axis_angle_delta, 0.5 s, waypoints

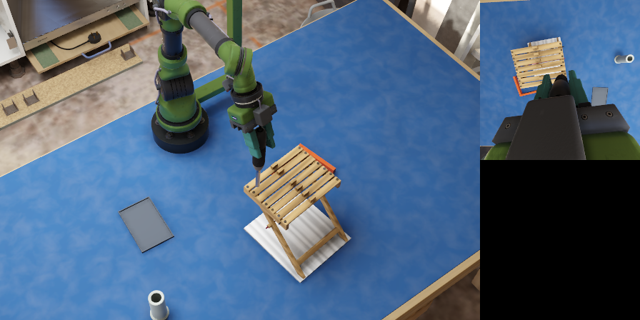R 418 -15 393, 39 3 -92, 15 -99 3, 32. Camera 1139 -574 1605, -48 33 -81, 57 82 0

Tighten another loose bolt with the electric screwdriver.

position: 0.0 0.0 -0.4; rotation: 0.78 0.62 0.05 0.5; gripper: 0.0
